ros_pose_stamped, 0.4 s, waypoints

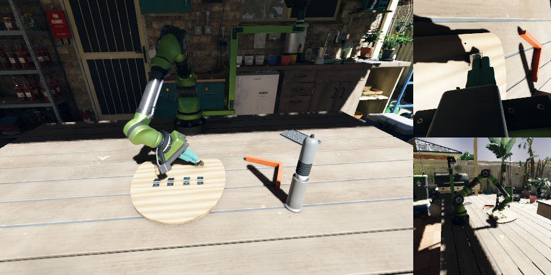R 355 16 55, -35 66 -67, -1 71 70, 1. Camera 906 29 422, -88 5 -47, 7 100 -2
pose: {position: {x: 0.3549, y: 0.0160, z: 0.0545}, orientation: {x: 0.074, y: -0.910, z: -0.374, w: 0.163}}
gripper: {position: 0.0014}

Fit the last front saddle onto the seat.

pose: {position: {x: 0.3523, y: 0.0182, z: 0.0636}, orientation: {x: 0.264, y: -0.890, z: -0.330, w: 0.171}}
gripper: {position: 0.0037}
